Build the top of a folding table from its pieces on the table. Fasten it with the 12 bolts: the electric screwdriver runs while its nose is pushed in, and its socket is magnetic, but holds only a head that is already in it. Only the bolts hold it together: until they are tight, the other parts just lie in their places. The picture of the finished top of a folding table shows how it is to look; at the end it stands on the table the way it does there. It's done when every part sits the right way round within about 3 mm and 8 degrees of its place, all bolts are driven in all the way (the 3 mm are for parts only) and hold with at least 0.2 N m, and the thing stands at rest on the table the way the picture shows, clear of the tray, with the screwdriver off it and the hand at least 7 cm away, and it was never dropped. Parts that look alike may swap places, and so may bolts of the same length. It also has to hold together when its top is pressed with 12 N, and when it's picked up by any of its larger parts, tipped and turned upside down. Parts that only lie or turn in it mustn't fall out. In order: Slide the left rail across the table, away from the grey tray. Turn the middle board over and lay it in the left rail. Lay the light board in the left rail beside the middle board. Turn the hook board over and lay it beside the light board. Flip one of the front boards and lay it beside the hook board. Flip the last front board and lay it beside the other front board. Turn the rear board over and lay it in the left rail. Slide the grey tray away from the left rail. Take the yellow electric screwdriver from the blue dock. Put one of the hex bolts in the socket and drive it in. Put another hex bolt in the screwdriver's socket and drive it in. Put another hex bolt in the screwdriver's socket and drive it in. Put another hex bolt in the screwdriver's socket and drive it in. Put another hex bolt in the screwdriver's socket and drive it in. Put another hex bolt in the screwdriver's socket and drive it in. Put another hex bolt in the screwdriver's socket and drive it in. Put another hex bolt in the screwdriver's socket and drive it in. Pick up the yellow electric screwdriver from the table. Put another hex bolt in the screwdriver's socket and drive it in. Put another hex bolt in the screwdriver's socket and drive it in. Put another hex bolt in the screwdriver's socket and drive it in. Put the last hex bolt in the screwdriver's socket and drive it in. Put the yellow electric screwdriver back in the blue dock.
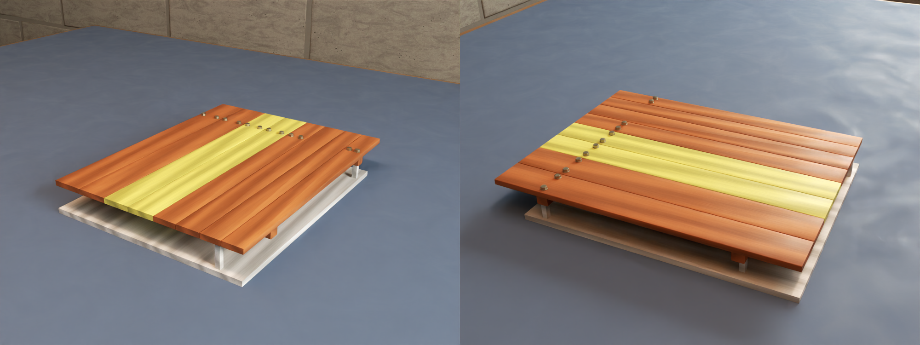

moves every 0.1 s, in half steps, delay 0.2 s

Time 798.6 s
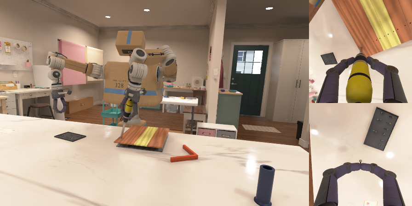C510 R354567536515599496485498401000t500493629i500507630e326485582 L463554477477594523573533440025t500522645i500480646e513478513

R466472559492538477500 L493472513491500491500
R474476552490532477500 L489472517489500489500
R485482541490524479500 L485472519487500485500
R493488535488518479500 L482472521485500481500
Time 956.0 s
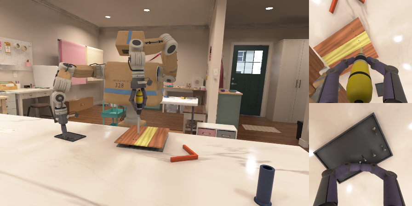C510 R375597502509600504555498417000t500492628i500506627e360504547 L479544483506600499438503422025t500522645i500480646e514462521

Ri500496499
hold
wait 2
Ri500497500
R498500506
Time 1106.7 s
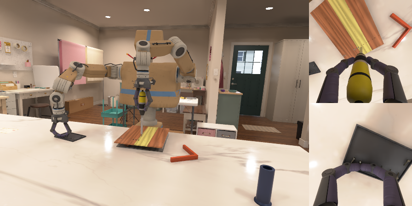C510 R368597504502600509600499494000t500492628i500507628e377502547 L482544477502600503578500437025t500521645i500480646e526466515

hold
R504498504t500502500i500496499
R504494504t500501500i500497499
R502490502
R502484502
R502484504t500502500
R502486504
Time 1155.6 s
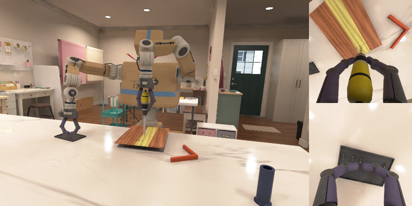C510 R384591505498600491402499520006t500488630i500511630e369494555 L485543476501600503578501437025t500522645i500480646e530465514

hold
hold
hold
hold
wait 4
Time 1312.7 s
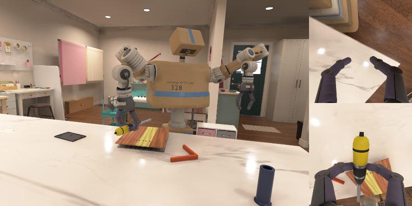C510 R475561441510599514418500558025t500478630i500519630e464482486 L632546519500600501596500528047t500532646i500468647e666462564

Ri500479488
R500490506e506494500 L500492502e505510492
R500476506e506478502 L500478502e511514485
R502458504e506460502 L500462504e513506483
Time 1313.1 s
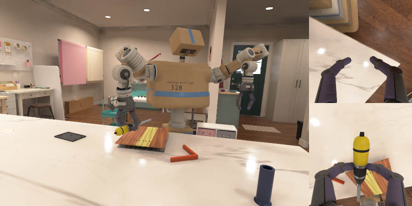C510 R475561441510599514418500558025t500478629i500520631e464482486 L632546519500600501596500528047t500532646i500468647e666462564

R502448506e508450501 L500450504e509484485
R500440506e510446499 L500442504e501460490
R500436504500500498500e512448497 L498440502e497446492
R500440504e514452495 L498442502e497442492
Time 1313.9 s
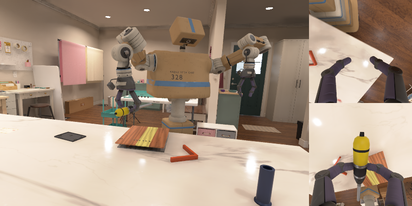C510 R475540441510598514418501558025t500478629i500520631e465463488 L631525519500600501596500528047t500532646i500468647e667451562

hold
L500498502
hold
hold
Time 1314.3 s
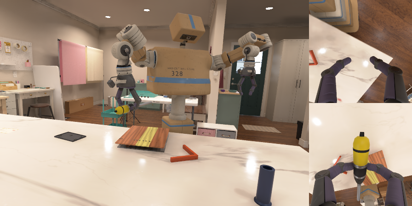C510 R475539441510598515418500558025t500478629i500520631e465460487 L631524519500600501596500528047t500532646i500468647e668448562

hold
hold
hold
hold
hold
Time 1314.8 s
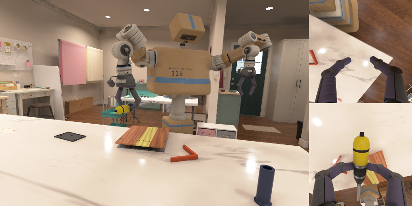C510 R475539441510598514418500558025t500478629i500520631e465460488 L631524519500600501596500528047t500532646i500468647e668448562

hold
hold
Rt500513493
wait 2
R500496506500502500500
R502496506500508502500
R507496510500516502500
R511498513498524502500
R513498517498532502500
R513498519498540502500
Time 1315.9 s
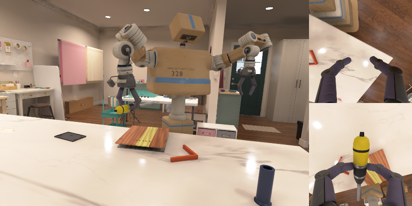C510 R476539441510599514422499563025t500478629i500520631e464460488 L632524519500600501596500528047t500532646i500468647e668448562

R515498519498546502500
R515498519498548502500
R517498517498546502500e477496510
R519498519498546502500
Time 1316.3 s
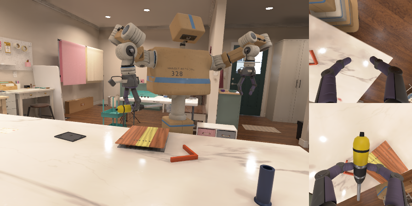C510 R479540443512599508446499584025t500478629i500520631e455460490 L631524519500600501596500528047t500532646i500468647e668448562

R519498519500546502500
R517498517500546502500e494500502
R517498517500546504500
R519498519500546504500i500478487
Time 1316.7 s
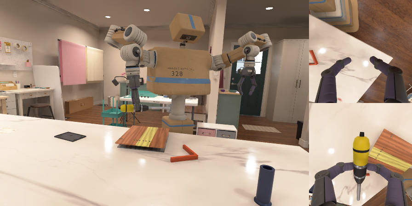C510 R483541445512599503478499598025t500478629i500520631e449460492 L631524519500600501596500528047t500532646i500468647e668448562

R519500519500548504500e504500498
R517498517500548504500
R517498517500548504500e512490497
R517500517502546502500 L500498504
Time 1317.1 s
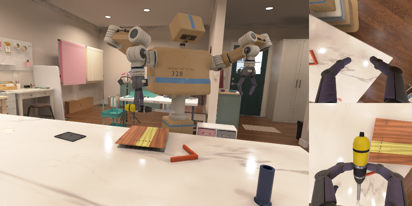C510 R486541448509600499513500599025t500478630i500520631e448460493 L631524519500600501596500528047t500532646i500468647e668448562

R517498515502546502500
R517500515502546502500e518496495
R517500517502546504500
R517498517502546504500
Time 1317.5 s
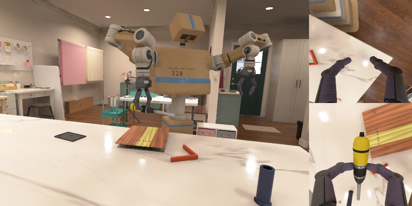C510 R489542450506600498546499589025t500478630i500520631e449459492 L632524519500600501596500528047t500532646i500468647e668447562

R517498517502546502500e519498493
R517498517504548502500e522492494
R517498517504548502500e524490494
R517498517502546502500
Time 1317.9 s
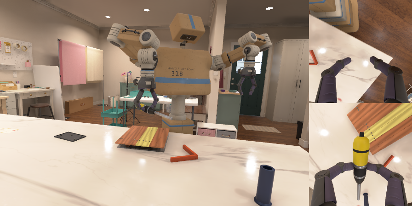C510 R491543452503600498570499571025t500478630i500520631e452458492 L632524519500600501596500528047t500532646i500468647e668448562

R517498515502546502500
R517500515504546502500e522500494
R517500515504548500500e522494496
R517498515504546500500
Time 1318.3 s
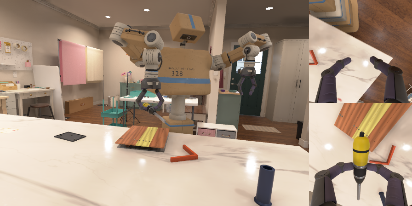C510 R495544456501600500592499539025t500478630i500520631e455457491 L632524519500600501596500528047t500532646i500468647e668447562

R515498515504546500500
R515498515504546500500
R515500515504546500500e512502495
R517500515502546500500e512494497
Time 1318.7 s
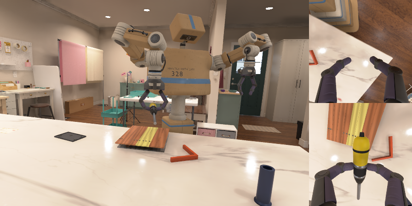C510 R497544459501600503600499505025t500478630i500520631e458457490 L632524519500600501596500528047t500532646i500468647e668448562

R517500515502546498500t500513494
R515498517504548498500
R515498515504546498500
R515498515504546498500t500514493i500479487
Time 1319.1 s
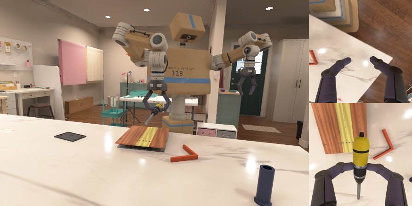C510 R500545462503600505596498471025t500478630i500519631e459457489 L632524519500600501596500528047t500532646i500468647e668447562

R515498515504546498500e502506498
R515498515504544498500
R515494513504538496500
R513490509505532492500
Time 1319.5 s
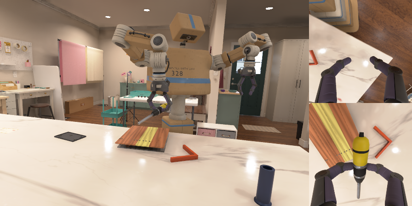C510 R503546465506600506582499443025t500478630i500519630e458459489 L632524519500600501596500528047t500532646i500468647e668447562

R512484505507526489500
R512480501509518489500
R512480499509514489500
R512480499509514487500
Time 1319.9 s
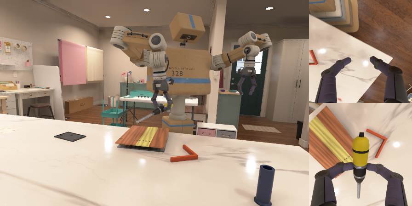C510 R507544467514599509564498424025t500478630i500519630e456461489 L632524519500600501596500528047t500532646i500468647e668447562

R512480499509514487500
R510482499507512487500
R510482499507512485500
R510484499507514485500
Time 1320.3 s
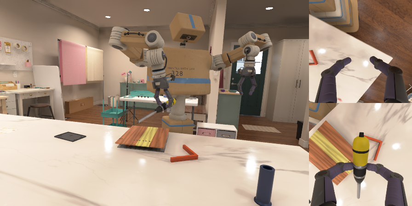C510 R510541467523596514556498417025t500478630i500519630e454462490 L632524519500600501596500528047t500532646i500468647e668447562

R512486499507514485500
R512488499507514485500
R510488499507512485500
R512486499507512485500
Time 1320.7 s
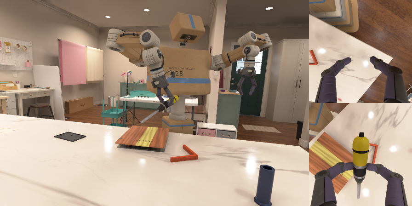C510 R512539467535592516547497412025t500478630i500519630e450464491 L632524519500600501596500528047t500532646i500468647e668447562

R510488499507514485500
R512490501505514486500
R512490501505514486500
R512488499505512484500
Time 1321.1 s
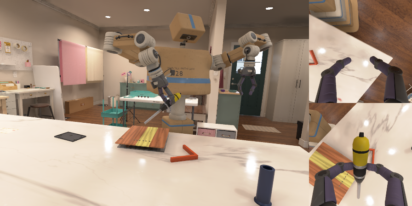C510 R515537466546587517538497408025t500478630i500519630e446467492 L632524519500600501596500528047t500532646i500468647e668447562

R510488499505512484500
R510490501503514486500
R512490501503514486500
R512490501503512484500
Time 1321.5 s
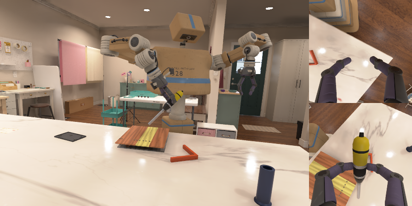C510 R518536466557581515529497404025t500478630i500519630e442471493 L632524519500600501596500528047t500532646i500468647e668447562

R512490499503512484500
R512492499503514484500
R512490501503514484500
R510492501501514484500
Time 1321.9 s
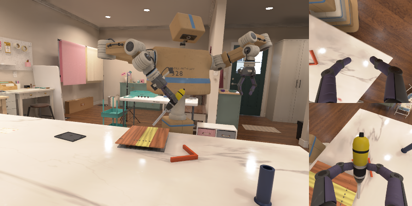C510 R521534466567574511519497402025t500478630i500519630e437475496 L632524519500600501596500528047t500532646i500468647e668447562

R512490501501514484500
R512490501501512484500
R512490499501512484500
R512492501501512484500
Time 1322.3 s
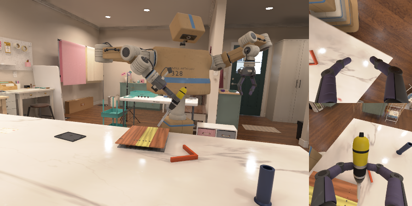C510 R525533465576565504508497400025t500478630i500519630e432479499 L631524519500600501596500528047t500532646i500468647e668447562

R512492501499514484500
R512492501499514484500
R512492503499514484500
R512492501499514484500
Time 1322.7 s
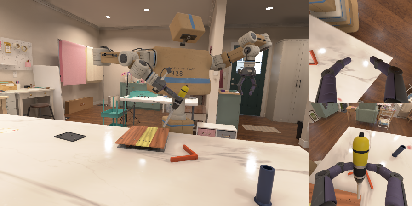C510 R527532465582557498500497400025t500478630i500519630e429483502 L632524519500600501596500528047t500532646i500468647e668447562

R512492501499512484500
R514492501499512484500
R514492501497514484500
R512492501497514484500
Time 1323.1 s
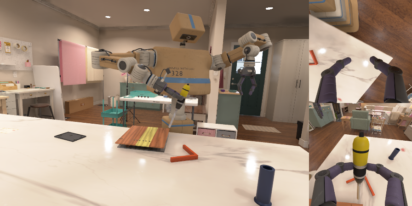C510 R530531465588547489490497401025t500478630i500519630e426487505 L631524519500600501596500528047t500532646i500468647e668447562

R512492501497512484500
R514492501495512484500
R512494501495512486500
hold
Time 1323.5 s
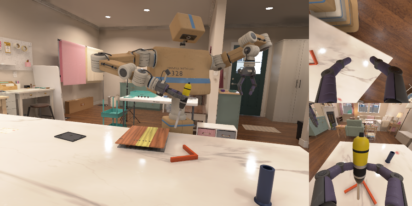C510 R534530464591535479478497402025t500478630i500519630e425491507 L631524519500600501596500528047t500532646i500468647e668447562

hold
hold
hold
hold
hold
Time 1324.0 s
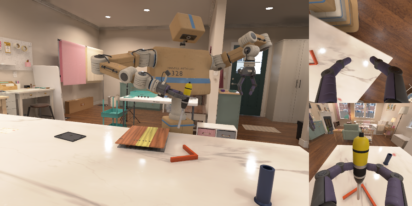C510 R535530464592530474474496403025t500478630i500519630e424493508 L631524519500600501596500528047t500532646i500468647e668447562

R506494502498506494500
R512492501497512488500
R514494501495512486500
R514494501495512484500
R512494501495514484500
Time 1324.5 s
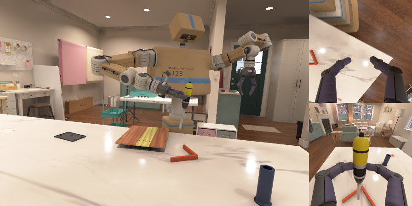C510 R537530463592526470470497405025t500478630i500519630e425495508 L631524519500600501596500528047t500532646i500468647e668447562

R514492503493514484500
R516492503493514486500e516526493
R514494501493514486500
R512494501493512488500
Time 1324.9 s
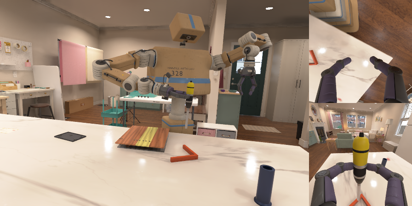C510 R540529463591515461461497408025t500478630i500519630e426500509 L631524519500600501596500528047t500532646i500468647e668447562

R508494503495510490500
R506494504497506492500
R504496502498504494500
hold
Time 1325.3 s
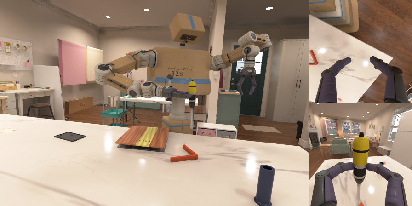C510 R543528462588505452452497412025t500478630i500519630e429506508 L632524519500600501596500528047t500532646i500468647e668448562

hold
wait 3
Rt500514492
hold
hold
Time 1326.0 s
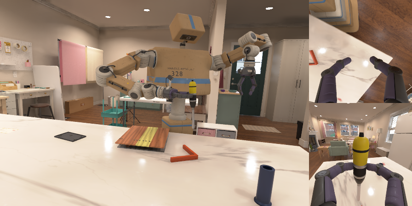C510 R544528462587503451451497413025t500478630i500519630e430508508 L632524519500600501596500528047t500532646i500468647e668448562

Ri500479488
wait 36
R506496506 L492498501500502500500
R513496511500498500500 L482498497500506500500
R521498518500496502500 L467496492500514500500e476482480
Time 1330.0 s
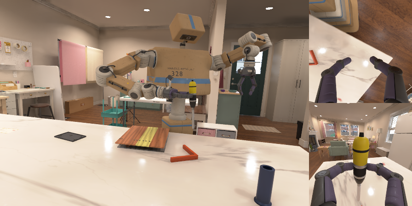C510 R544528462587503451451497413025t500478630i500519630e430508508 L632524519500600501596500528047t500532646i500468647e668448562

R532500524500496502500 L453496485500520500500e462470473
R542500529502496502500 L438496481500524500500e447460468
R551502536502494504500 L424494478500530500500e433458463
R559502544500492504500 L412492475498536500500
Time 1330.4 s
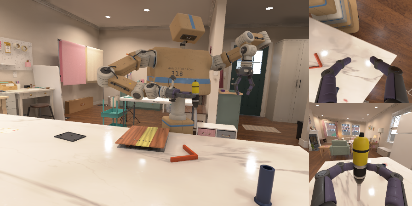C510 R548528465588503453453497412025t500478630i500519630e433509507 L625524517500600501598499519047t500532646i500468647e663444558

R568502547500490504500 L402492471498538502500
R574502549502490504500e558520476 L404492471500538502500
R574502551502490504500 L414494474500534500500
R566502547502492504500 L432494481498528500500e438492473
